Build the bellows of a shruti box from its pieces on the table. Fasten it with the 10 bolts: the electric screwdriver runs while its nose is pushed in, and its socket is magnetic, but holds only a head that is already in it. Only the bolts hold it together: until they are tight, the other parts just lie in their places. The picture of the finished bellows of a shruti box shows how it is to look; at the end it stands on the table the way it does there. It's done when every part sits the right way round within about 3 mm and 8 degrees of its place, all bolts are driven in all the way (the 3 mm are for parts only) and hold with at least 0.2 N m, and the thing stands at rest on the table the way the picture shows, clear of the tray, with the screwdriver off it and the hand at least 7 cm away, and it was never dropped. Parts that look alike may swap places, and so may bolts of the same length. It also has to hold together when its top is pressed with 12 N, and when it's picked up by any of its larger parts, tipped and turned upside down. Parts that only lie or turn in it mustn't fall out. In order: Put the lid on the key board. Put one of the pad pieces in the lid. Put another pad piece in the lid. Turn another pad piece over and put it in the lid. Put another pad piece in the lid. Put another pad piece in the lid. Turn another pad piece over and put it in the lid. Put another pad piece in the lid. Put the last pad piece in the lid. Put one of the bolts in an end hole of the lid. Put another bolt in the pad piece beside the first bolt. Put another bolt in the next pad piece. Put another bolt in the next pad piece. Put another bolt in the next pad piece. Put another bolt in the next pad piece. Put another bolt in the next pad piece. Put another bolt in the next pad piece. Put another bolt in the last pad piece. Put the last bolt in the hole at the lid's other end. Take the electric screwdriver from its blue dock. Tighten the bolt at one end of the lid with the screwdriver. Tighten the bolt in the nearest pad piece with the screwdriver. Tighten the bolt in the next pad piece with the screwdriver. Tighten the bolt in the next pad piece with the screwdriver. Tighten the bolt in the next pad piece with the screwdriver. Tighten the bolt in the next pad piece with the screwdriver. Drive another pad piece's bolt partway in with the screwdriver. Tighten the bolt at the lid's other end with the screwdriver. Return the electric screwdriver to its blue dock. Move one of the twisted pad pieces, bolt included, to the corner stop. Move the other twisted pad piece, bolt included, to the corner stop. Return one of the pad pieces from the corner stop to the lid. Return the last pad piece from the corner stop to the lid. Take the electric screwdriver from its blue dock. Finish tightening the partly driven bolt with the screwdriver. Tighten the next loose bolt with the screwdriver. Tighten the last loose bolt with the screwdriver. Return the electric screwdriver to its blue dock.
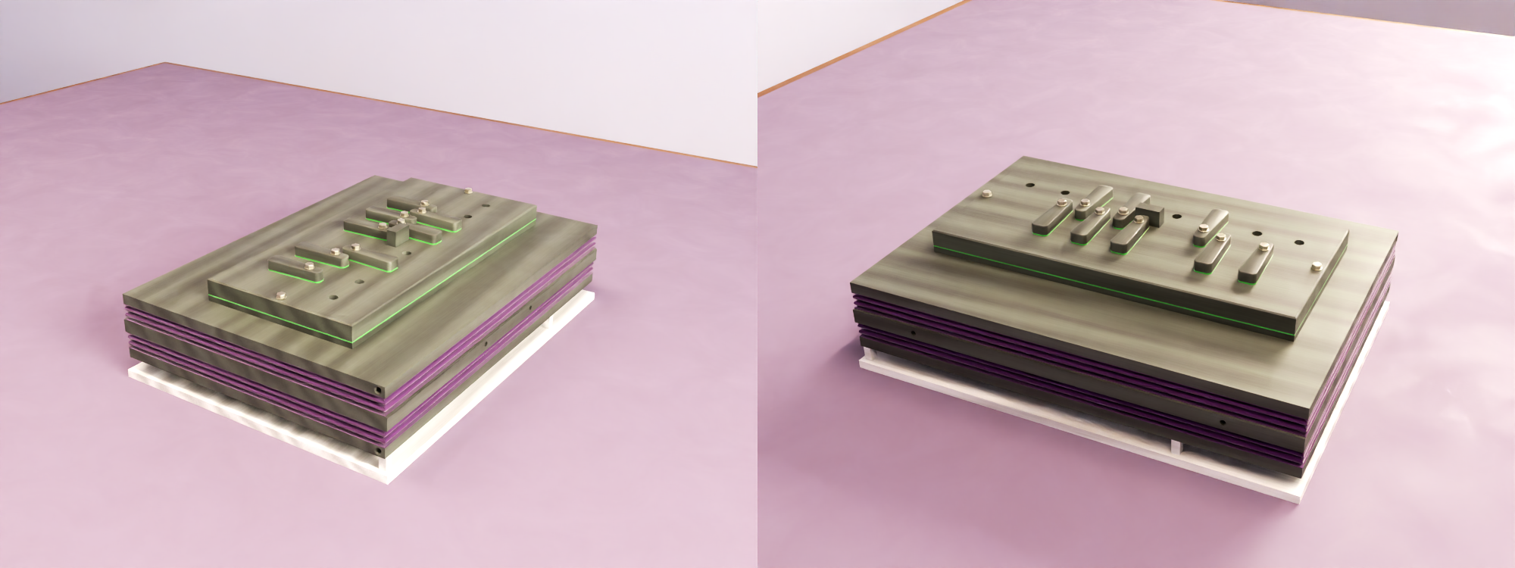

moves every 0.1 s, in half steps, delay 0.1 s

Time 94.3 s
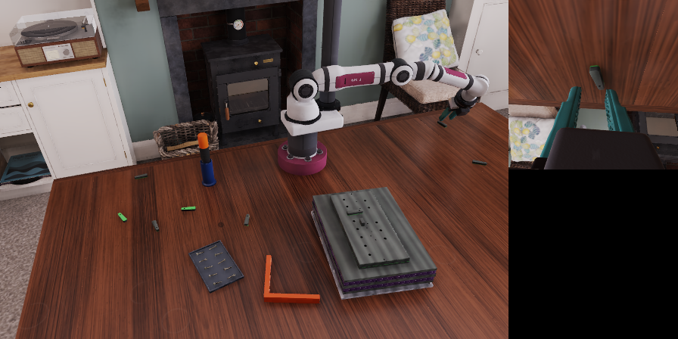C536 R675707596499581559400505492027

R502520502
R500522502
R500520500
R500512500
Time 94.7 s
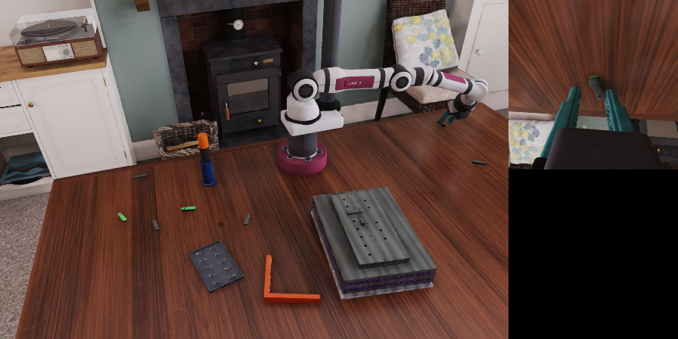C536 R675711597499581559400505492027

R500508500
R500504500
R500504500
hold
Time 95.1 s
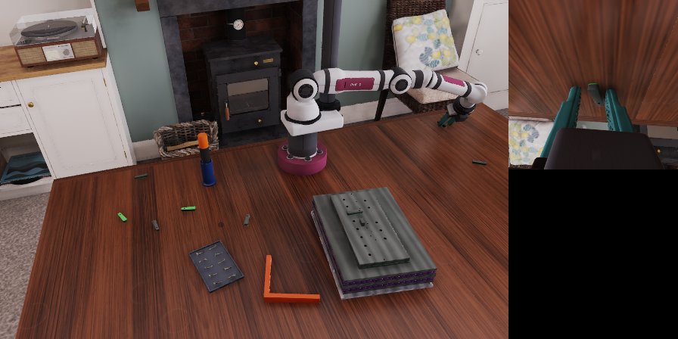C536 R675713597499581559400505492027

R502500500500500500496
hold
R500500500500500500496
R500500500500500500496
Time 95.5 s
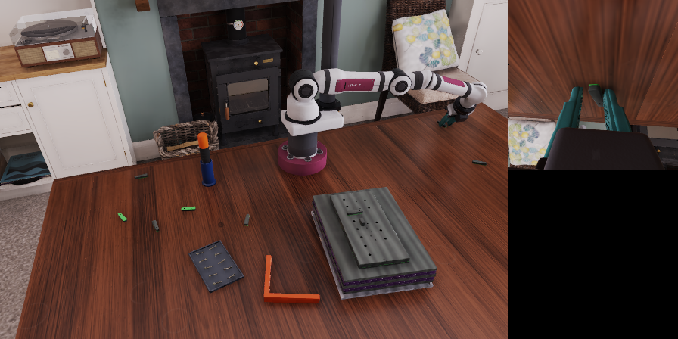C536 R675713596499581559400505492022

hold
R500500500500500500496
hold
R500500500500500500496
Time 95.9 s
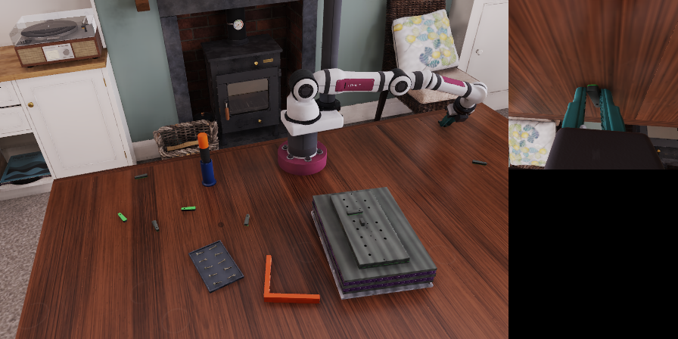C536 R675713596499581559400505492015

hold
R500500500500500500497
hold
R500500500500500500497
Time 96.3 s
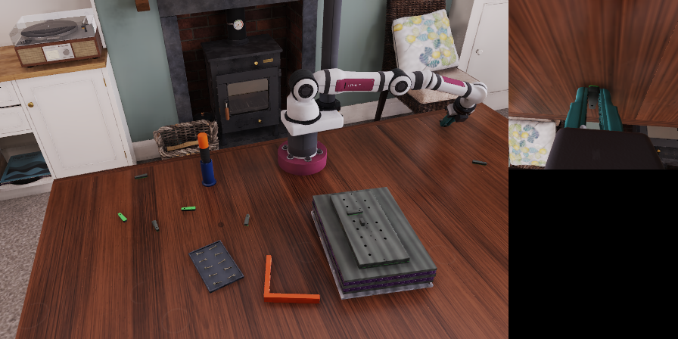C536 R675713596499581559400505492011

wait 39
R500492502
R500484498
R502476486500502500500
R504468471500504500500
R506464450498508500500
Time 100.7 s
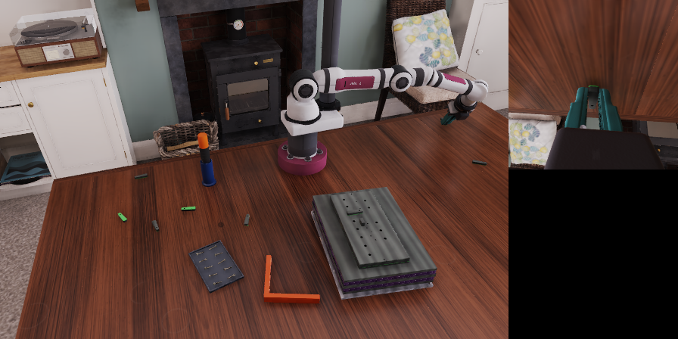C536 R676709595500580559400505493011

R509466430498512500500
R510476409500516500500
R512484397500518500500
R508484396500518502500
